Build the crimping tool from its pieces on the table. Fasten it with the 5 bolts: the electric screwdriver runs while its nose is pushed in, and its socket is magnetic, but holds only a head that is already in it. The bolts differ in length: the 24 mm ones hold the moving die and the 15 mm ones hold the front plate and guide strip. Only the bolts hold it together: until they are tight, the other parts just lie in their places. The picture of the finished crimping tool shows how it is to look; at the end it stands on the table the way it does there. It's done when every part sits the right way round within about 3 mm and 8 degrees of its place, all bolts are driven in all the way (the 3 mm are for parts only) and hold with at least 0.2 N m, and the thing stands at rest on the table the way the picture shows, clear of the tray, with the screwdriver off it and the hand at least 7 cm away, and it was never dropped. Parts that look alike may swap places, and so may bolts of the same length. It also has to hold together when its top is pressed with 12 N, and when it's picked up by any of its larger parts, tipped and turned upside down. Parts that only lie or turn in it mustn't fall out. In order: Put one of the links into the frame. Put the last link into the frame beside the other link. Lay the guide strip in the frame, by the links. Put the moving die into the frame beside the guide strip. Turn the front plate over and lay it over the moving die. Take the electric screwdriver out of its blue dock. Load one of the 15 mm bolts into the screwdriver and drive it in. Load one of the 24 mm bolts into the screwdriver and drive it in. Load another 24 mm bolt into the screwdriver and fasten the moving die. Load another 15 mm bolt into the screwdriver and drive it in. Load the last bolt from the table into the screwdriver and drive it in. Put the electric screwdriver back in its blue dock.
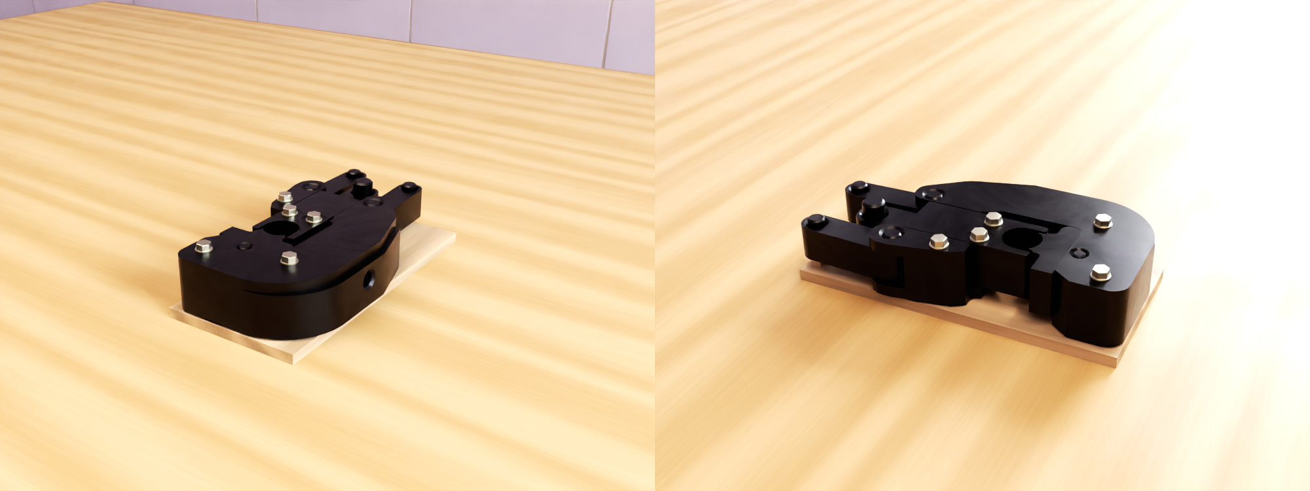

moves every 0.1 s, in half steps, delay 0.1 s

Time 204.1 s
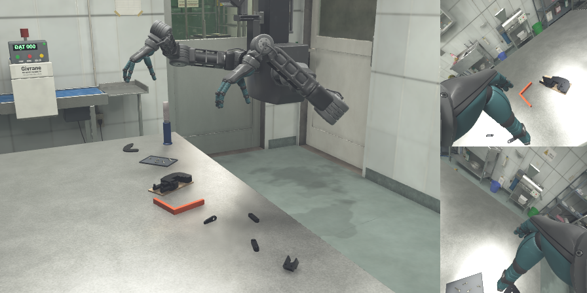C517 R418577745500600500409500459096t515488623i521606624m504606625r487607622e452564840 L514585657500600500591500542096t515512623i521394624m504394625r487393622e605595671

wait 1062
R500490500 L500490500
R500474500e500474500 L500474500
R500458500e499456502 L500458500
R498448499e499446502 L498448499e500450503
R500446500e499444502 L500446500e500446503
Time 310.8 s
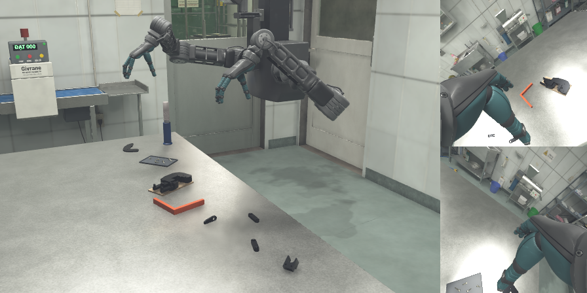C517 R418572745500600500409500459096t515488623i521606624m504606625r487607622e452559840 L514580657500600500591500542096t515512623i521394624m504394625r487393622e605589671

R500446500e497446500 L500446500e500446503
R500454500e497454500 L500454500e499454504
R500466500e497464500 L500466500
R500482500 L500482500
hold
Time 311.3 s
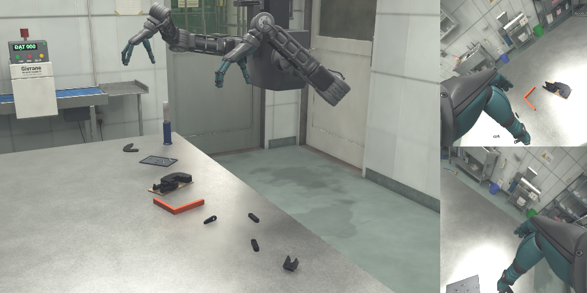C517 R418558745500600500409500459096t515488623i521606624m504606625r487607622e452545840 L514566657500600500591500542096t515512623i521394624m504394625r487393622e605576671

hold
hold
hold
R500498500
hold
hold
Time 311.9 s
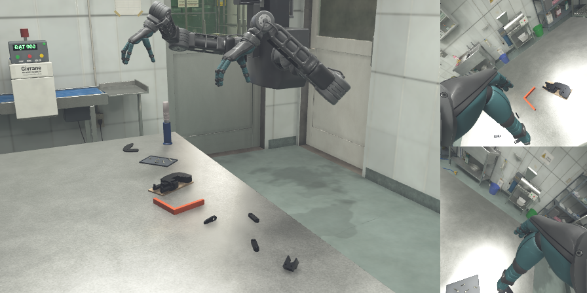C517 R418558745500600500409500459096t515488623i521606624m504606625r487607622e452545840 L514566657500600500591500542096t515512623i521394624m504394625r487393622e605576671

B503500503
B511500512
B521500522
B531499532
B541498542
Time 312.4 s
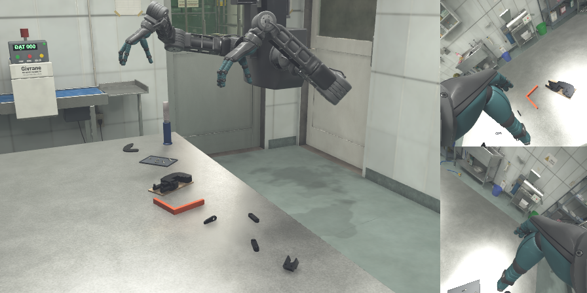C517 R416558736500600500411500454096t515488623i521606624m504606625r487607622e447545834 L516566652500600500589500546096t515512623i521394624m504394625r487393622e605576670

B549497550
B555495557
B560492562
B564488565
B565484567
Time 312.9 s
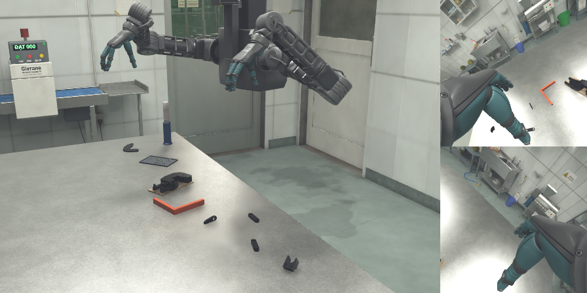C517 R406558695500600500422500437096t515488623i521606624m504606625r487607622e419545800 L522566634500600500577500563096t515512623i521394624m504394625r487393622e606576670

B564481568
B562479567
B558477564
B551475559
B544476552
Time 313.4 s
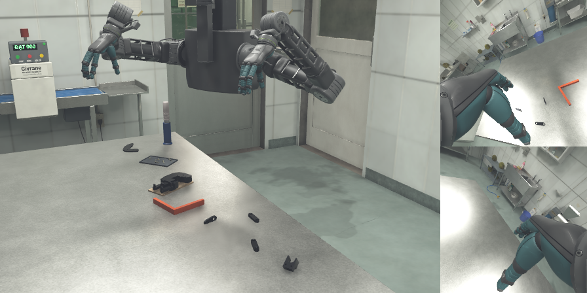C517 R402558652500600500441500420096t515488623i521606624m504606625r487607622e388545755 L529566621500600500559500581096t515512623i521394624m504394625r487393622e602576677

R502502504 B537479544
B528482536
B520486527
B512491516
hold
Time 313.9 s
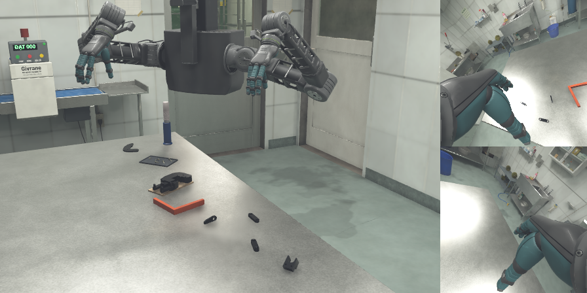C517 R403558632500600500453500412096t515488623i521606624m504606625r487607622e374545728 L533566619500600500547500588096t515512623i521394624m504394625r487393622e597576685

hold
hold
hold
hold
hold
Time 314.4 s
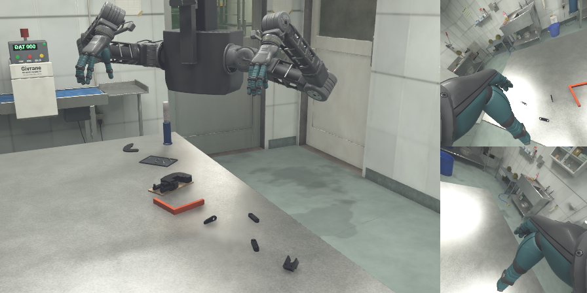C517 R403558631500600500453500412096t515488623i521606624m504606625r487607622e373545727 L533566619500600500547500588096t515512623i521394624m504394625r487393622e597576685

hold
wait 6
Li499500500m500513500r500505501
Li496500500m500539491r500528499
Li495500500m501556468r501560478
Li495500500m502546454r502558452
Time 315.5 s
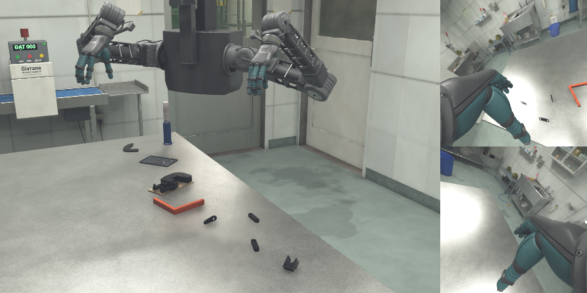C517 R403558631500600500453500412096t515488623i521606624m504606625r487607622e373545727 L533566619500600500547500588094t515512623i520394624m504411624r487403623e597576685

Lm502522460r504533448
Lr502508471
Li500499500r500501491
Lr500500496
hold
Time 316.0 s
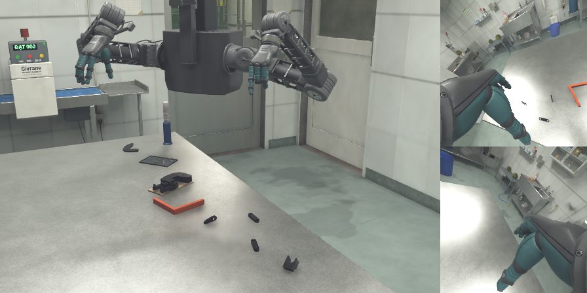C517 R403558631500600500453500412096t515488623i521606624m504606625r487607622e373545727 L533566619500600500547500588072t515512623i515394624m506456575r490460570e597576685

hold
hold
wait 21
L500510494498502499500t500489501i500512501
L497526482495508496500t500488501
L495548469490514494500t500487501i500512500
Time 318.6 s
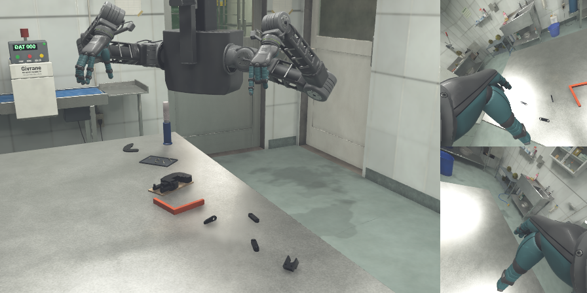C517 R403558631500600500453500412096t515488623i521606624m504606625r487607622e373545727 L533567618500600500547500588068t515510624i515398625m506456574r490460566e597576686

L494568458485518490500t500490496i500512488
L495582451484522488500t500489490i500513483
L498584448482524487500t501488483i501510484
L495584448481524489500t501490486i502509493
L489586448481524489500t501489491i502511498
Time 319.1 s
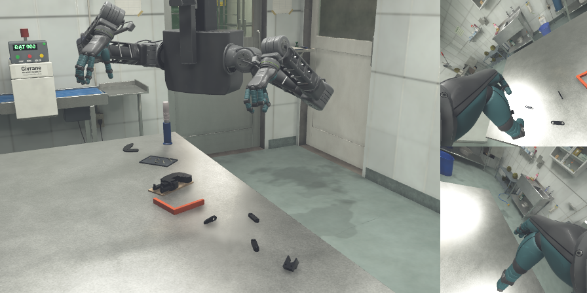C517 R403558631500600500453500412096t515488623i521606624m504606625r487607622e373545727 L532585606509599486563506578035t516488615i516422609m506456574r490460566e595586688

L486590446481526489500t501490497i501505500
L489590443481526489500t500495499i500505500
L493588444481524489500i500502500
L495586448482524487500
L495584448481524486500t500498500
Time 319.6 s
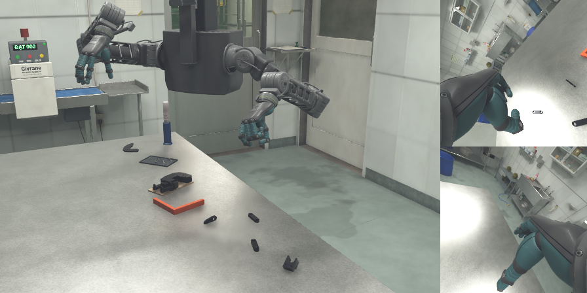C517 R403558631500600500453500412096t515488623i521606624m504606625r487607622e373545727 L530609591513593467580510559018t517477606i517432608m506456574r490460566e591594689

L493586444479524487500t500499500i500502500
L493588444481524489500t500497499i500505498m500500498r500500498
L492586448481524489500t501495498i501506497m500500497r500500497
L492584451481526489500t501499500i500498500m500500501r500500501
L494586452481526489500m500500502r500500502
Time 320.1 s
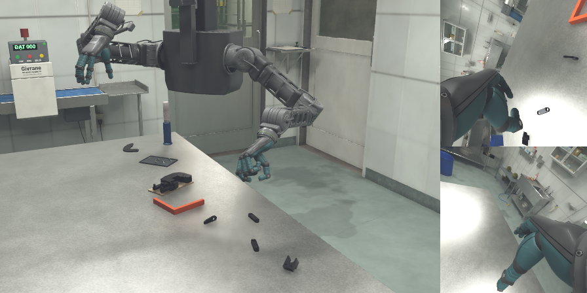C517 R403558631500600500453500412096t515488623i521606624m504606625r487607622e373545727 L528633575515584448592507538013t517474605i518436606m506456573r490460565e584601687

L492584451481524489500
L491580450482522487500
L491566455485520490500
L495548469488514492500
L499528483494508495500
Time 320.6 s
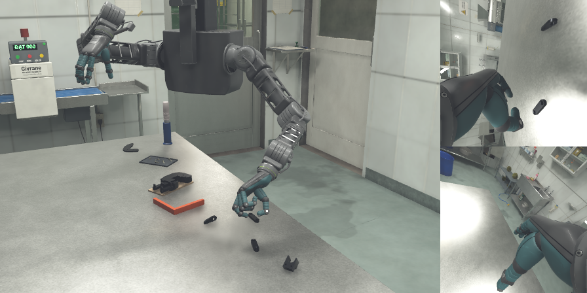C517 R403558631500600500453500412096t515488623i521606624m504606625r487607622e373545727 L525654562509573432599502515015t518474606i517432607m506456574r490460566e571607680

L502512494497504497500
hold
hold
hold
hold
hold
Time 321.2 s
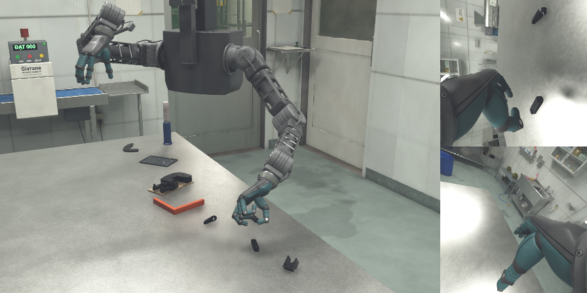C517 R403558631500600500453500412096t515488623i521606624m504606625r487607622e373545727 L525658559508571430599500512015t518474606i517432607m506456574r490460566e567609679

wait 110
R503502500500500497500
R508504499500500494500
R514508499501500490500e499500502
R521512497500500484500
R527516497500502479500e497500503
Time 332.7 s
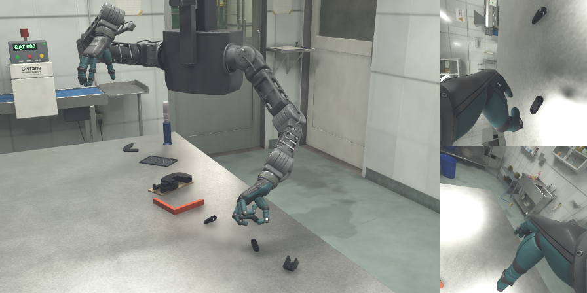C517 R405559631505600500453503412096t515488623i521606624m504606625r487607622e373545727 L525658559508571430599500512015t518474606i517432607m506456574r490460566e567609679

R537518498501502474500e497498503
R542518497502504470500e496500502
R549520498503504463500e496504502 Le496496499
R554520499504506459500e495504503 L498500499
R558516503507510453500e496506505
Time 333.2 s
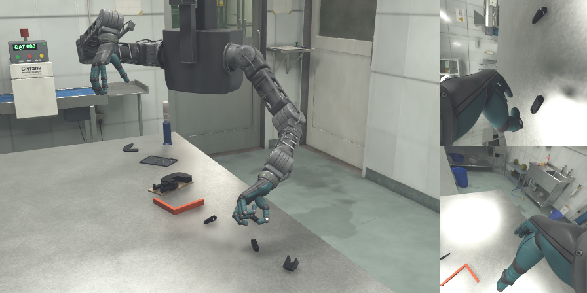C517 R418565630534594501453518413096t515488623i521606624m504606625r487607622e372545727 L525658559508571430599500512015t518474606i517432607m506456574r490460566e567608679

R563510504511514448500e495504503
R564508503513516442500e495506503 Le500500500
R564500503516518439500e493504505
R560498504521522436500e493508505
R558488503525526432500e492504506
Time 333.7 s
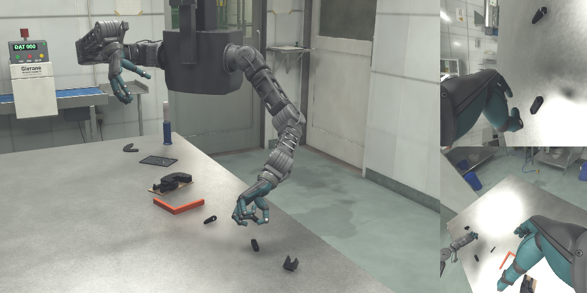C517 R437565631577564502459551424096t515488623i521606624m504606625r487607622e371547728 L525658559508571430599500512015t518474606i517432607m506456574r490460566e567609679

R552484498531530428500e493508505
R543474493536532428500e493508505
R532470488540536426500e493506505
R520470480546538423500e492506506 Le498498499
R507472474551540423500e492510506
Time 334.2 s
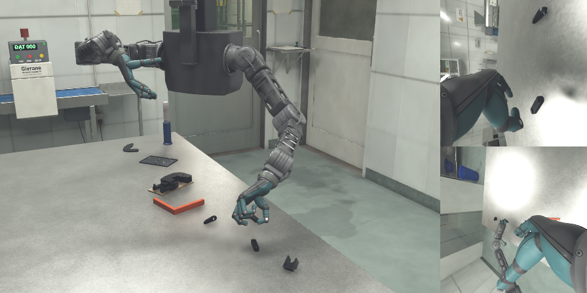C517 R450557629599503484490590457096t515488623i521606624m504606625r487607622e369548730 L525658559508571430599500512015t518474606i517432607m506456574r490460566e567609679

R495472466554540423500e492506506
R483478461557540422500e493510505
R476474458557540422500e493506505
R472478457556540421500e493508505
R472478457554542420500
